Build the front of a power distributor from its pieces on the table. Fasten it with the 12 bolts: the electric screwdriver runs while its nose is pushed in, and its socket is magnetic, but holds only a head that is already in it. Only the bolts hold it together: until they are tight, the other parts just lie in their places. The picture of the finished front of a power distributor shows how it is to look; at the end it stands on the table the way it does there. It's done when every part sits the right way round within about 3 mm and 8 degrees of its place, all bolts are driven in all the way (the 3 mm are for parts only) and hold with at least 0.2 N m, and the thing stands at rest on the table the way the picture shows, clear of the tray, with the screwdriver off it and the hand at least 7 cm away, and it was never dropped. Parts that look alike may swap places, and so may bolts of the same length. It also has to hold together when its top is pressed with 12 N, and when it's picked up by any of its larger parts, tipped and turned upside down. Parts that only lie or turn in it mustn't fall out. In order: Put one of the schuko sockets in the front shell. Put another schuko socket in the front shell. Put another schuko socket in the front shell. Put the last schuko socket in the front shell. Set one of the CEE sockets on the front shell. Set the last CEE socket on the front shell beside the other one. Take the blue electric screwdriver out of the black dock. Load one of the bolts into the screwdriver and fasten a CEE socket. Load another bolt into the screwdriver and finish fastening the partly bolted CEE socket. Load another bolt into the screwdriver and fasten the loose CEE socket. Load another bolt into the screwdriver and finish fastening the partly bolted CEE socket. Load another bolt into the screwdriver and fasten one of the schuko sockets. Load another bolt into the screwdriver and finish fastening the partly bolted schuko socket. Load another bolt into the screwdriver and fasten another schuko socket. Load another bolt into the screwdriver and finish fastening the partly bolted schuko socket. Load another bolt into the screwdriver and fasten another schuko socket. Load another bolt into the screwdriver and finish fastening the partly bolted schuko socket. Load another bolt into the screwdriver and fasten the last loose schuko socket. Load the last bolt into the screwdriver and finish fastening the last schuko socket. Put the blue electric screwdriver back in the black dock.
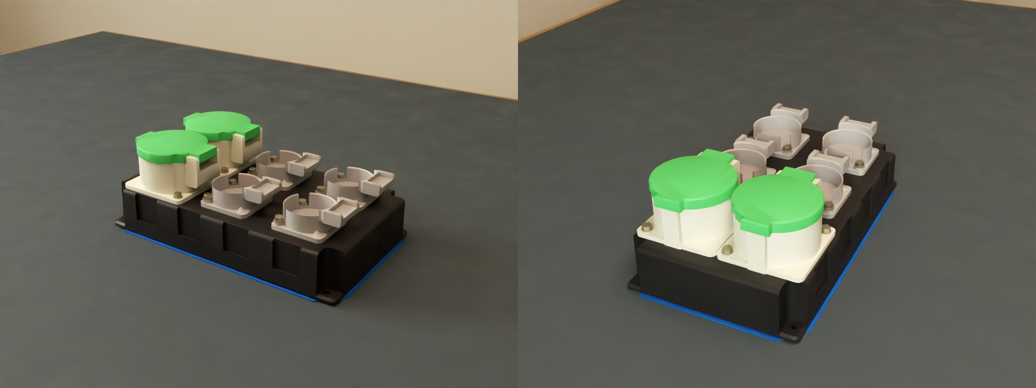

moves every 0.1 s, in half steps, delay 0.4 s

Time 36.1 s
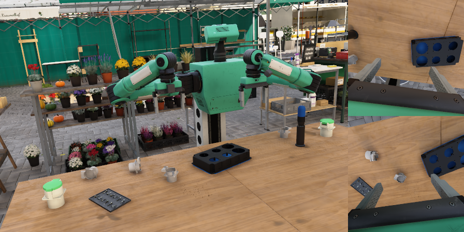C515 R488577562500600500594500534110e421562612 L585582583501600500406501466110e661566617

R502498504 L502498504
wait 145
R501496502
R501490502 L501492502
R501480502e501484497 L501482502
R502468504e500468500 L501468502
R502456504e500454500 L500456504e500458500
R500448504e500448500 L500448504e500450500
R501438502e502440499 L502438504e499440498
R501432502e501434497 L501432502e500434500
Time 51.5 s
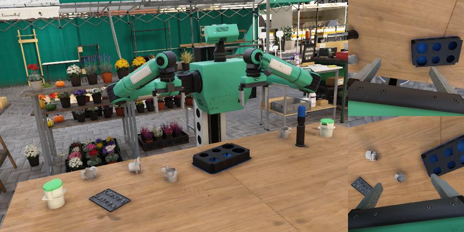C515 R488576562500600501594500534110e421561612 L585581582501600500406501466110e661565617

R502426504e501430497 L501428502e497430499
R502424504e501426497 L502426504e497428499
R502424504e501426497 L502426504e499428498
R502428504e501430497 L502428504e499432498
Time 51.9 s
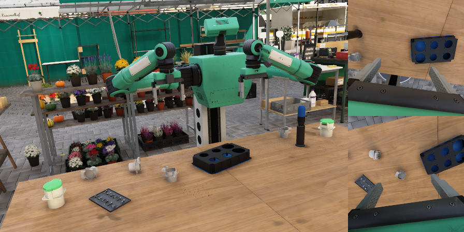C515 R488565562500600500594500534110e421550612 L585570583501600500406501466110e661554617

R502434504e498436496 L502434504e499436498
R499440503e498442496 L502442504e499444498
R499450503e498450496 L501452502e499452498
R502462504e497462495 L501460502
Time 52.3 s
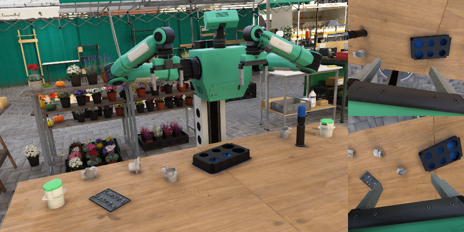C515 R488550562500600500594500534110e421535613 L585555583501600500406501466110e661539618

R502474504 L501474502
R502486504 L502486504
hold
hold
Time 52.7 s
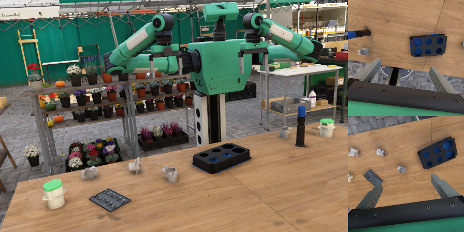C515 R487538562500600500594500534110e421523613 L585543583501600500406501466110e661527618

hold
hold
hold
hold
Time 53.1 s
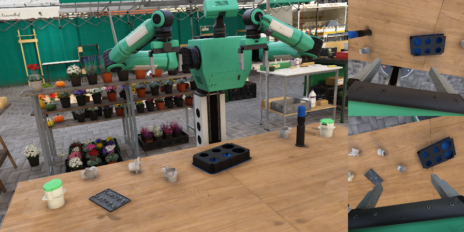C515 R488535562500600500594500534110e421521612 L585540583501600500406501466110e661523618

B499494500
B498484500
B496470500
B495459500
B494449500
B493443500
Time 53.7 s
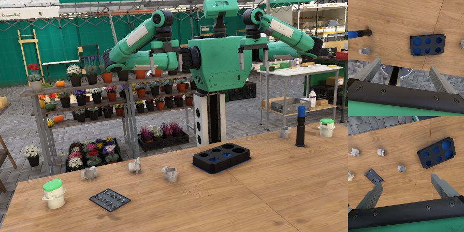C515 R488535562500600500594500534110e421521612 L585540583500600500406500466110e660523618

B492439501
B492439501
B492441500
B493447500
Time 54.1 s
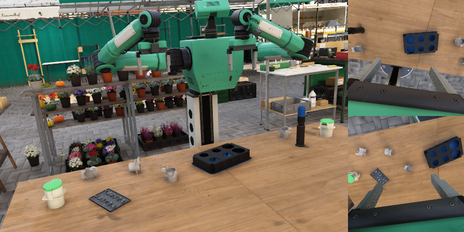C515 R472535558500600500594500534110e405521609 L569540579500600500406500466110e645523614

B495455500
B496466500
B497479500
B499491500
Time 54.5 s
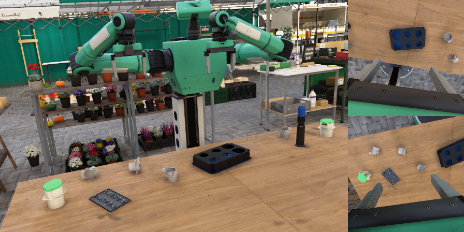C515 R447535552500600500594500534110e381521603 L544540573501600500406501466110e620523609

hold
hold
hold
R494500501
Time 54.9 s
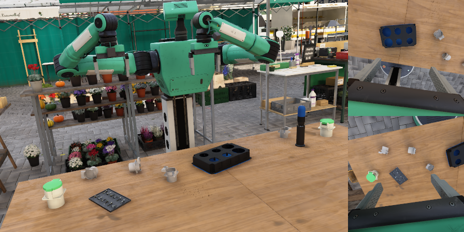C515 R432535549500600501594499535110e367521599 L529540570501600500406501466110e607523606

hold
hold
hold
hold
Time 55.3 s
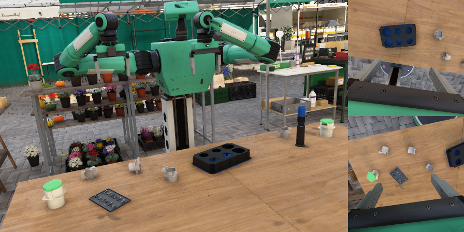C515 R433535549500600500594500535110e366521599 L530540570500600500406500466110e606523605

hold
hold
hold
hold
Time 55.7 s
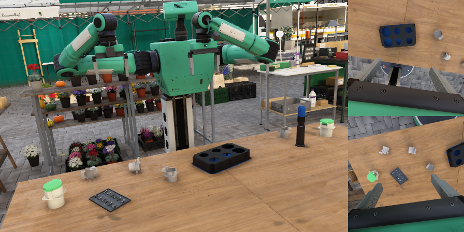C515 R432535549500600500594500534110e366521600 L529540570501600500406501466110e606523605

hold
hold
hold
hold
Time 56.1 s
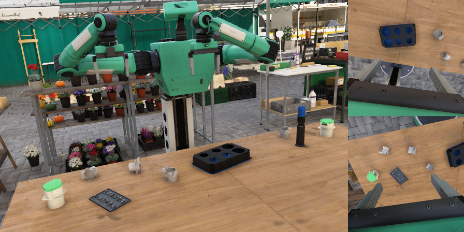C515 R432535549500600500594500534110e366521600 L529540570501600500406501466110e606523605

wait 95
R504502503500502500461
R512514500500508500500
R523530496500518500500
R539552492500534500500
R551570488500550500500
R558582486500560500500
R558584486498568501500
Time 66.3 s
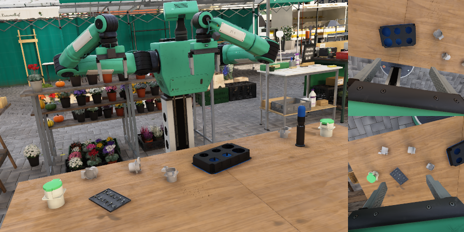C515 R433537549500600501595500531078e366521599 L529539570501600500406501466110e606523605

R557582487498572501500
R555578488499574498500e526506468
R553576489499574498500
R551574490500574500500
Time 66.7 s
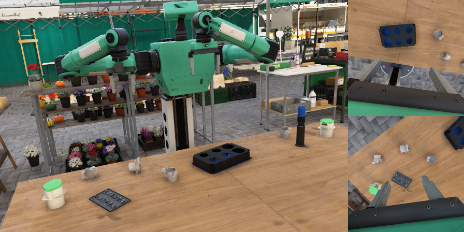C515 R444552545500600501600500494071e369523595 L529540570501600500406501466110e606523605

R551574488500574500500
R551572485497574499500e535514465
R551572488497574499500
R552572487498574501500
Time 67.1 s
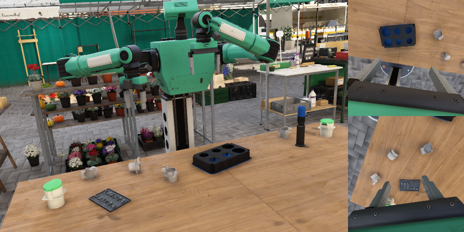C515 R455569542500600500583500444071e374524589 L529539570501600500406501466110e606523605

R555578488500574500500
R557582487499572498500
R558582484497570499500e554528461
R558582484498566501500
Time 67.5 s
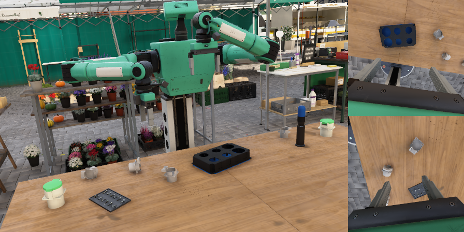C515 R465585539500600500543500410071e381528581 L529540570501600500406501466110e606523605

R554580486500558500500
R545578491499546498500
R527564494497526499500
R509546500
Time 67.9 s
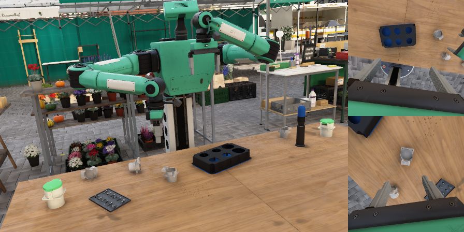C515 R477602535500600500493500400071e391533573 L529539570501600500406501466110e606523605

R501522502
hold
hold
hold
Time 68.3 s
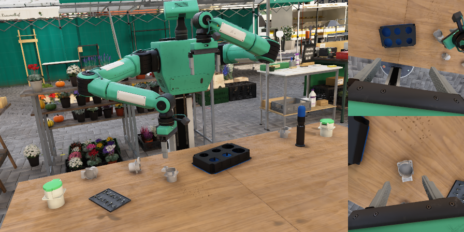C515 R484618533499600500466500406071e401541568 L529540570501600500406501466110e606523605

hold
hold
hold
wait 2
R501498502500502500500
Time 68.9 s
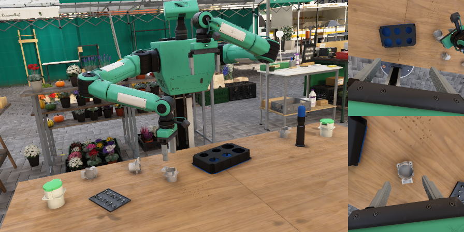C515 R484620533500600500466500406071e401542568 L529540570501600500406501466110e606523605

hold
R502498504500500500500
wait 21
R501508502
R502522504
R503544505
R503558505
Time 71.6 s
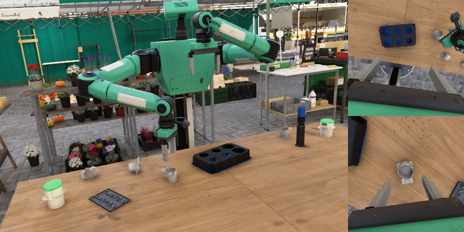C515 R484620533500600500466500406071e401542568 L529540570501600500406501466110e606523605

R502562504
R502554504
R501540502
R501528502
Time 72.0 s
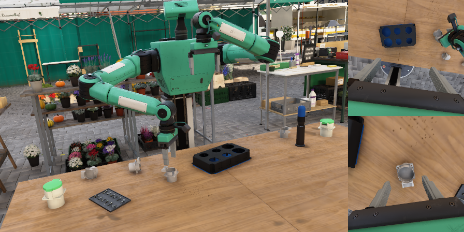C515 R485626533500600500466500406071e402544568 L529539570501600500406501466110e606523605

R501514502
hold
hold
hold
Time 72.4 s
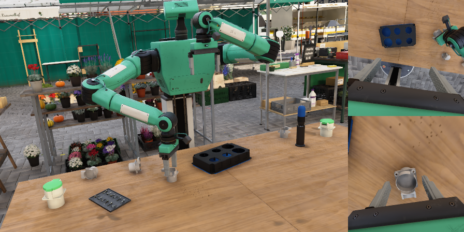C515 R485637533500600500466500406071e404550567 L529540570501600500406501466110e606523605

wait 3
R502496504500500500460
R502496504500500500460
R501498502500500500460
R501498502500500500460
R501498502500500500490
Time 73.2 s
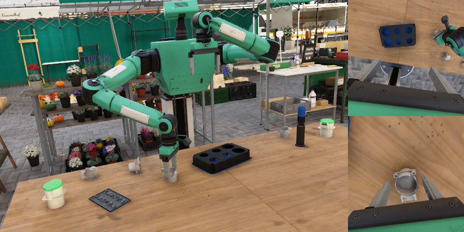C515 R485638534500600500466500406071e405551568 L529540570501600500406501466110e606523605

R501498502498500501490
R501498502498500501490
hold
hold
hold
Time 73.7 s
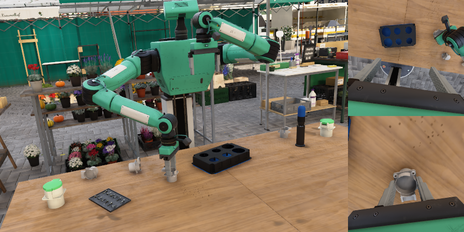C515 R485638534500600500466500406046e405551567 L529540570501600500406501466110e606523605

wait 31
R501492502
R501478502
R501460502
R505448504500498500500
R517444511500492500500
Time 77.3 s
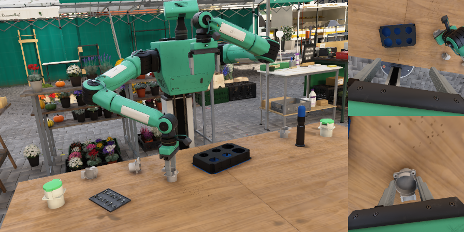C515 R485638534500600500466500406046e405551567 L529540570501600500406501466110e606523605

R545446523496476497500e519478485
R572450535491460496500
R589456545488448495500
R595462548485442494500
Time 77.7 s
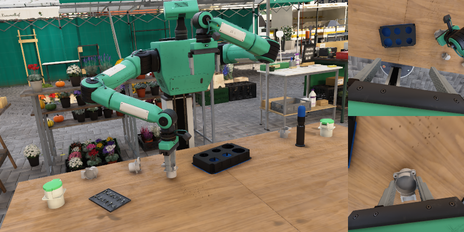C515 R485632534500600500466500406046e403548568 L529540570501600500406501466110e606523605

R595466548485438494500
R595466548484438495500
R598466549483440498500e573484475
R596472550484446500500
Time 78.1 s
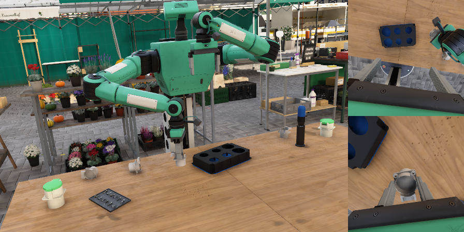C515 R498622540503600495491495401046e409544564 L529540570501600500406501466110e605523605

R589484545487456501500
R569502535490470499500
R537520518495484498500
R509528509
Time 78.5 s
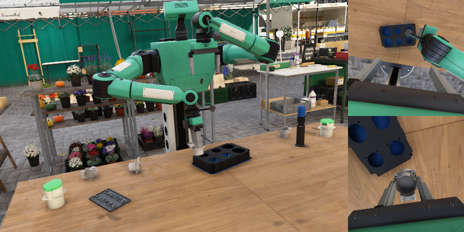C515 R518615549510599486534483407046e421542559 L529539570501600500406501466110e605523605

R497518504
R499504503
hold
hold
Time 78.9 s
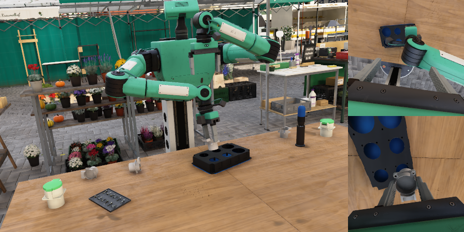C515 R532615556514597482555477419046e434543557 L530540570500600500406500466110e606523605

hold
hold
hold
hold
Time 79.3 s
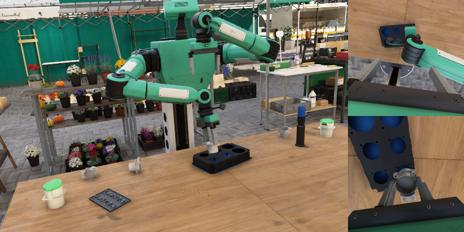C515 R532618556514597482555477420046e434544557 L529539570501600500406501466110e606523605

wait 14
R501500502
R501506502
R501510502
R501510502498500501500
R500510500
R500510500
R501510502
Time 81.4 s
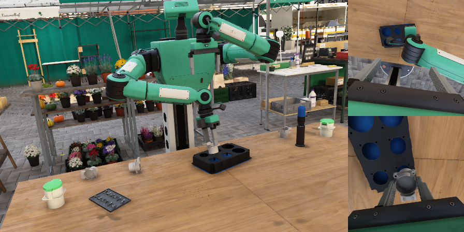C515 R532619556514597482555477420046e434545557 L529540570501600500406501466110e606523605

R501510502
R501510502
R501510502501502502500
R501510502
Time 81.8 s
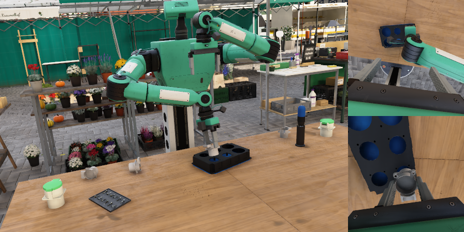C515 R532621556514597481555477420046e435546557 L529540570500600500406501466110e606523605

R501510502
R501508502
R501508502
R499508503
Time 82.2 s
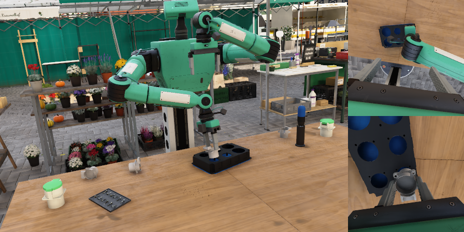C515 R532624556513597482554477419046e435547557 L529540570501600500406501466110e606523605

R497506506
R496500509
R497498506504500503500
R499500503511500508500
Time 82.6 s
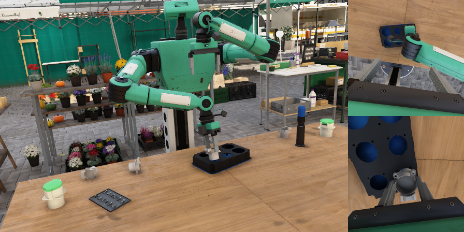C515 R532626556513597482554478419046e436548557 L529540570501600500406501466110e606523605

R501502502517500514500
R501502502518500515500
R501502502518500513500
R501502502517500511500
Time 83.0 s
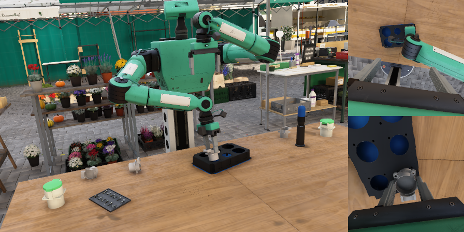C515 R532627556512598483554479419046e436549557 L529540570500600500406501466110e606523605

R501504502516500512500
R501506502
R501508502505500504500e515500498
R501510502
